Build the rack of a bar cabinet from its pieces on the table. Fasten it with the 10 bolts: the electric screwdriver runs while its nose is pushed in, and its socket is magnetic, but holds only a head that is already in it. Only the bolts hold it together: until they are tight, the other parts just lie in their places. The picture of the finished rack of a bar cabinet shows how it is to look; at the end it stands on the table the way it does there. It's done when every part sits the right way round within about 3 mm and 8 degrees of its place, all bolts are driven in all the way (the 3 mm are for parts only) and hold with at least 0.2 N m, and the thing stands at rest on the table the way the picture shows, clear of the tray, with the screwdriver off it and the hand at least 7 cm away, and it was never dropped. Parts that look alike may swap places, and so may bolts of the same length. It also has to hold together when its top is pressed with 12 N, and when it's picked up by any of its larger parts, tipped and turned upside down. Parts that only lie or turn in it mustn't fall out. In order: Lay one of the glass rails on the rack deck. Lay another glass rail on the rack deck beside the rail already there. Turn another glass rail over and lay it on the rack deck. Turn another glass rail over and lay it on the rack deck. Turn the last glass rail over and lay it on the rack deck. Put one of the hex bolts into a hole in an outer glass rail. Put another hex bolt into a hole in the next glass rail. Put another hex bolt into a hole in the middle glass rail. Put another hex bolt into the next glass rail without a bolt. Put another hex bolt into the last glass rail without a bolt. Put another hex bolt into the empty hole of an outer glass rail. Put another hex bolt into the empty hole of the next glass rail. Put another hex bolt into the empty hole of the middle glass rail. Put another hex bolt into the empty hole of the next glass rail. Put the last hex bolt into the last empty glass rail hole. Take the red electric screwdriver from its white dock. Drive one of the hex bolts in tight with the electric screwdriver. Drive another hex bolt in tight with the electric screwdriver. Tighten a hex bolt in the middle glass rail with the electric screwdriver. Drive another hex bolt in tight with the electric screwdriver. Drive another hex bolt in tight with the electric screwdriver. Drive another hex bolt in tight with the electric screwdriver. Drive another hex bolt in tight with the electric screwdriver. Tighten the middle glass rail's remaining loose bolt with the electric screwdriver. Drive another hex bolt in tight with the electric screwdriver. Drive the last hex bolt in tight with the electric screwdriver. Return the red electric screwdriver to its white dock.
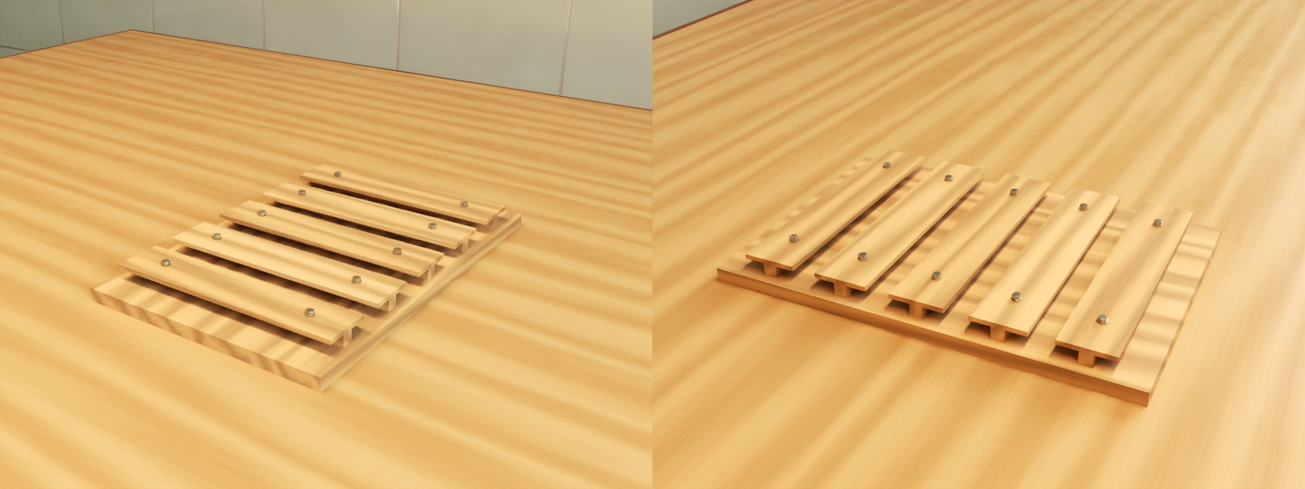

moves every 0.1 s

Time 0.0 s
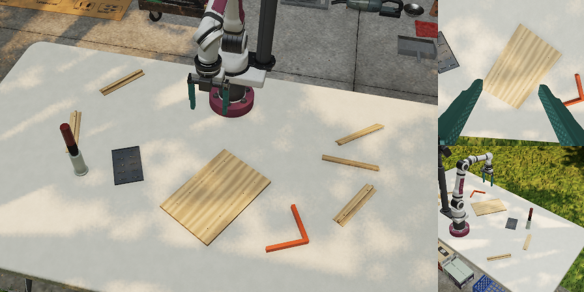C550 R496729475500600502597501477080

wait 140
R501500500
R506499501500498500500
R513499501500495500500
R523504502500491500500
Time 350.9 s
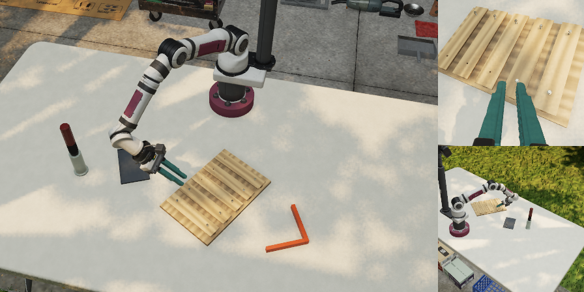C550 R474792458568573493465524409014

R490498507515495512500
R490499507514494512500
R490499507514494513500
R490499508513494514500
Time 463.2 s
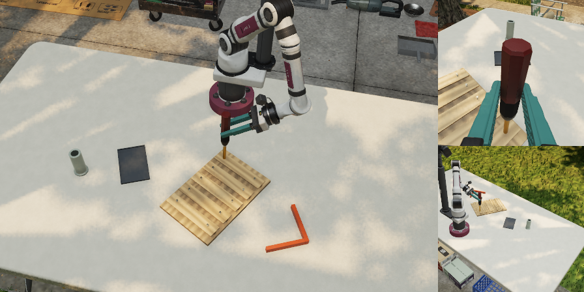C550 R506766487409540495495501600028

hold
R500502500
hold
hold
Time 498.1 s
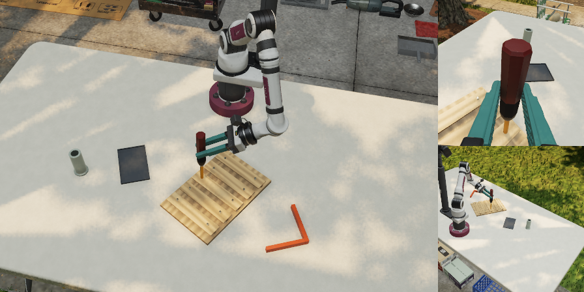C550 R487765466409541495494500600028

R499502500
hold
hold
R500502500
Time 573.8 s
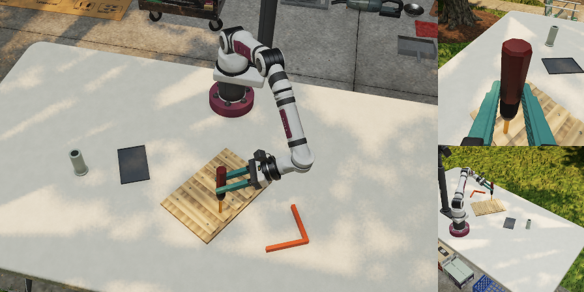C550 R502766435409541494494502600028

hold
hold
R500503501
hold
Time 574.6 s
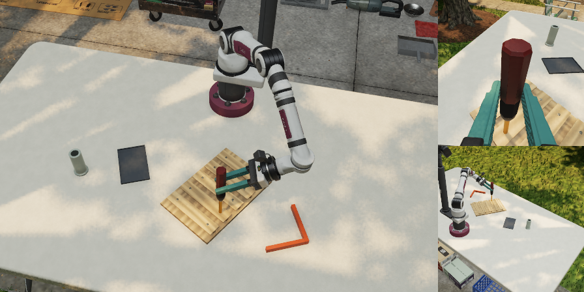C550 R502766435409541494494502600028

R500503501
R500504501
hold
hold
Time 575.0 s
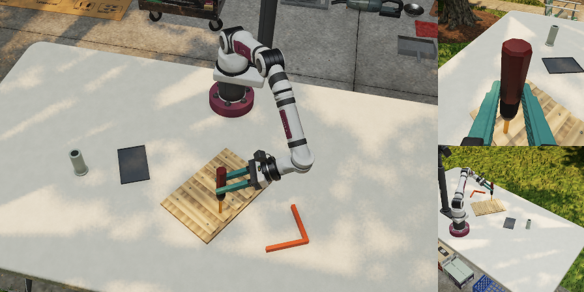C550 R502766435409540494494502600028

hold
hold
hold
hold
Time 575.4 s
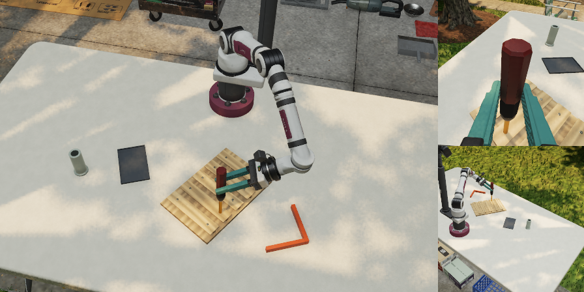C550 R502767435409540494494502600028

R499504500
hold
hold
hold
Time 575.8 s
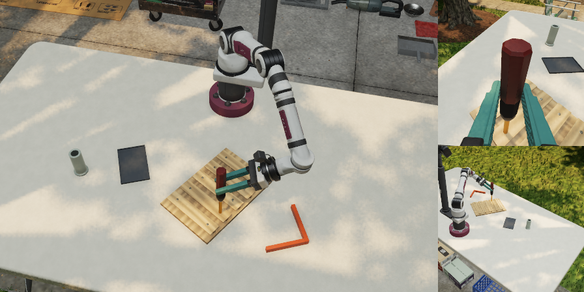C550 R502767435409541494494502600028

hold
hold
hold
hold
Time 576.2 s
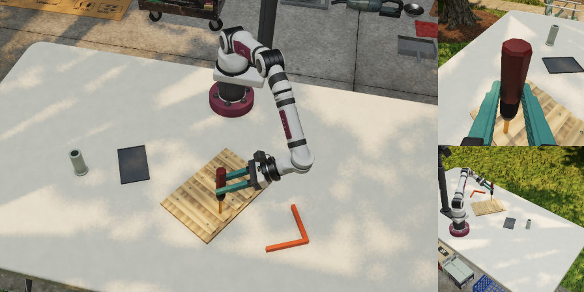C550 R502767435409541494494502600028

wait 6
R500501501
R499499502
R499499506496501499500
R499501513491501499500
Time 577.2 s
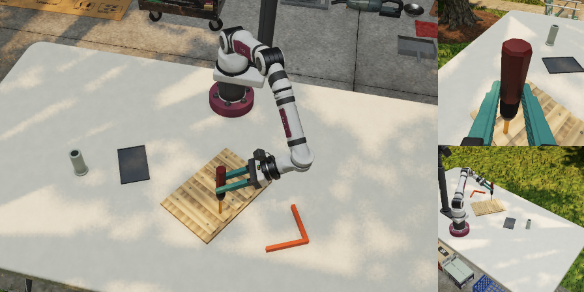C550 R502766436409541493494505600028

R499502518487500499500
R499504521484501499500
R499506522483501499500
R499507521483501498500
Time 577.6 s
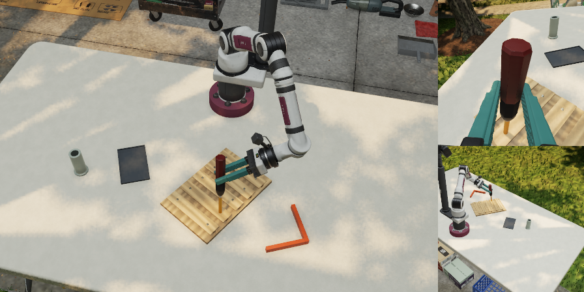C550 R501767444409538483494528596027

R499506518486501498500
R500505514490502498500
R500502509495501499500
R500496506
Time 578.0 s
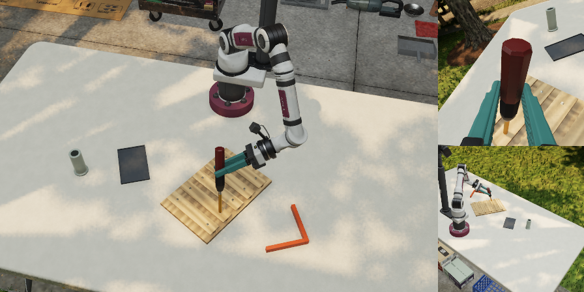C550 R501769450410536477495543590028

R500495504
hold
R500498500499500500500
hold
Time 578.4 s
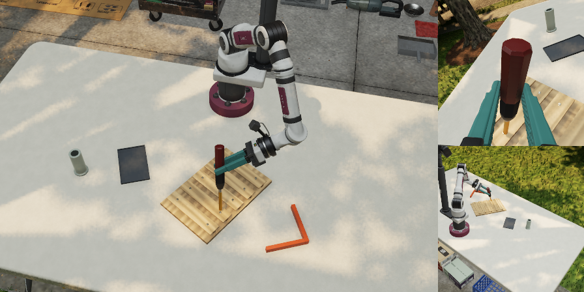C550 R501768451410537478495543590028

hold
R500500500
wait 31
R500499500
R502493499502500501500
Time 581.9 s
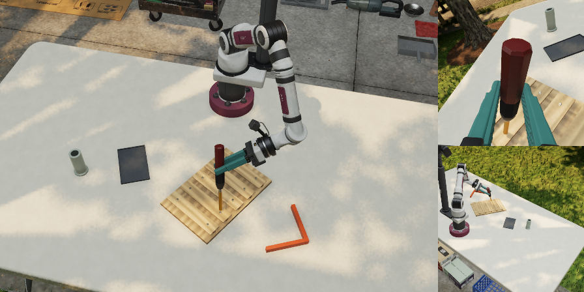C550 R501767451410537478495543590028

R504486498505500501500
R508482495510501501500
R513481492515500501500
R516483491518500501500
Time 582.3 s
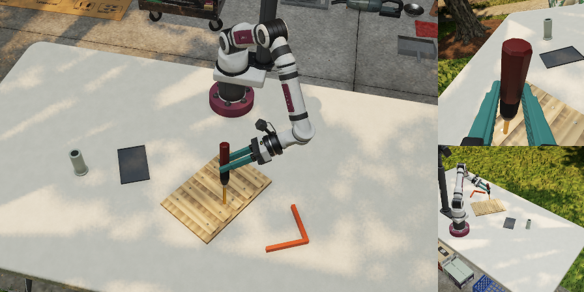C550 R505760448410540485495526596028

R516486491518500501500
R514491492516499502500
R511496494514499502500
R508499496509499501500
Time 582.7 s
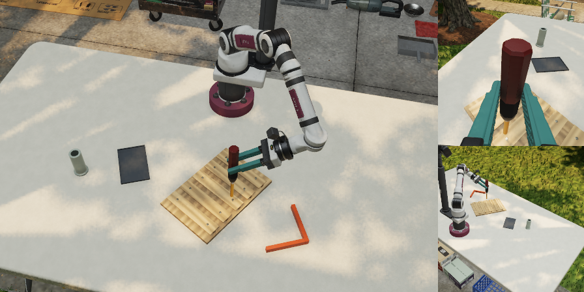C550 R511757445409541494495503600028

R504501498504500500500
R501501499502500500500
R500500500
hold
hold
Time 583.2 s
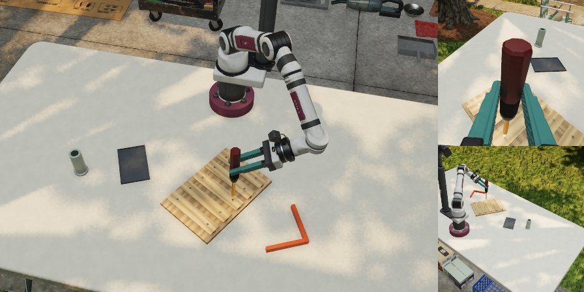C550 R512757445409541495495501600028

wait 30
R500503500
R499507499
R499509499
R500509500
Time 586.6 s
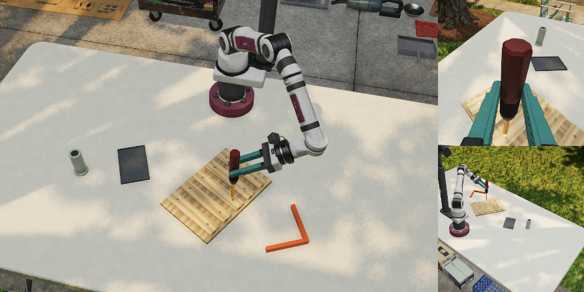C550 R511759445409541495495501600028

R500507500
R500506500
R500504500
R501503500
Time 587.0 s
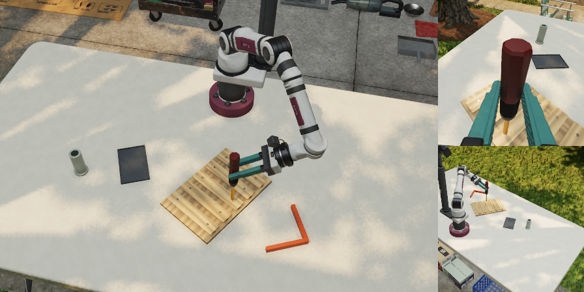C550 R511763445409541495495501600028

R501503500
R500503501
R500503500
R500504500
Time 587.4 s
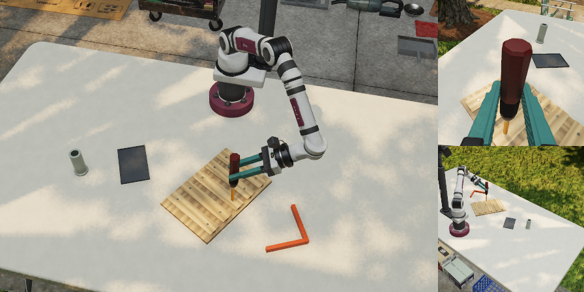C550 R511764445409541495495501600028

R500504500
hold
hold
hold
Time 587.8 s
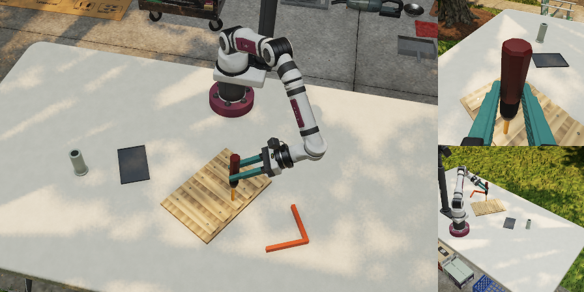C550 R512764445409541495495500600028

R500500500
R500498500
R499498500
hold
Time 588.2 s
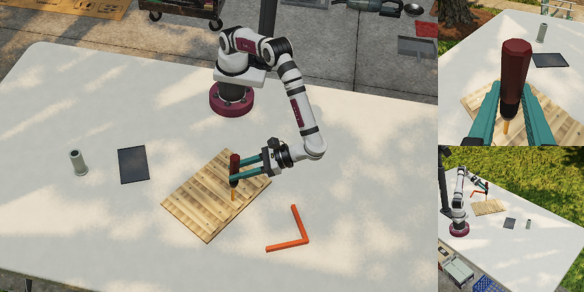C550 R511764445409541495495501600028

hold
hold
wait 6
R501500500
R501502500
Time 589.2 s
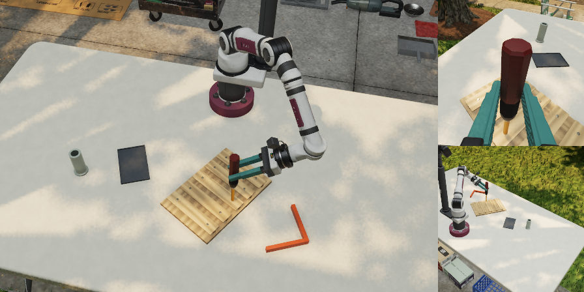C550 R511764445409541495495501600028

R500503500
R500505500
hold
hold
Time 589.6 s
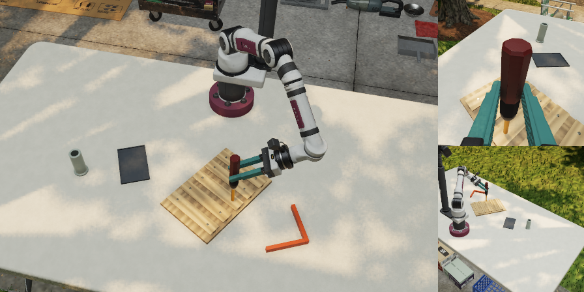C550 R512765445409541495495500600028

hold
hold
R499503501
hold
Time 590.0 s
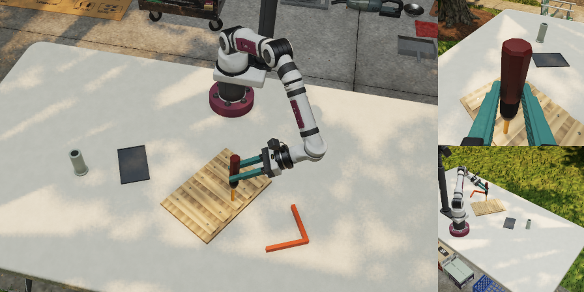C550 R512765445409541495495501600028

hold
R500503500500500500500
hold
hold
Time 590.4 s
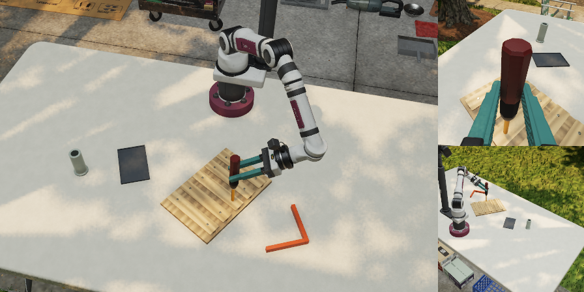C550 R512765445409541495495501600028

R499503500
hold
hold
hold
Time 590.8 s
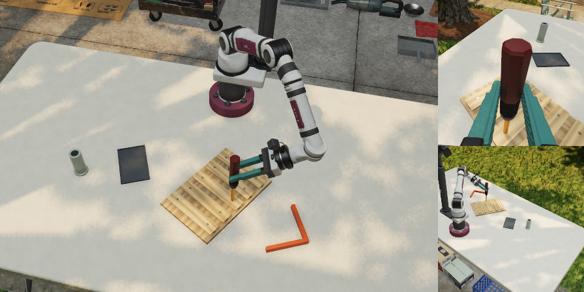C550 R512765445409541495495500600028

hold
R499503501
hold
R500503500
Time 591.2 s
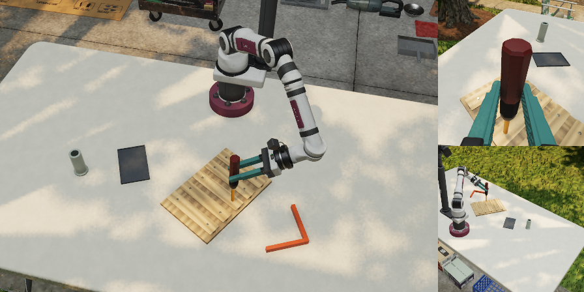C550 R511766445409541495495501600028

R500503500
hold
hold
R499503500
